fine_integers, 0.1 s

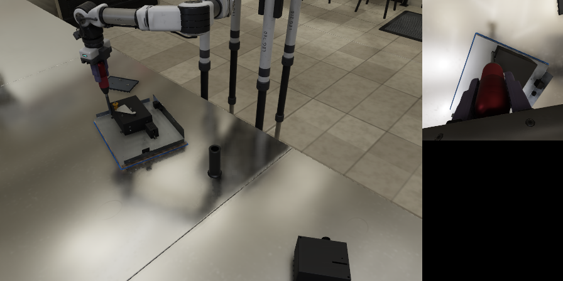R 668 -222 206, -2 -1 -100, -98 -18 2, 36. Base. Camera 1393 739 856, -64 -43 -64, -56 83 0
66811,-22169,20570,24034,-19945,-137,3554,0,0,0

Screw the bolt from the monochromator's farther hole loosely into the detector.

66811,-22169,21770,24040,-19942,-141,33,-9,-12,0
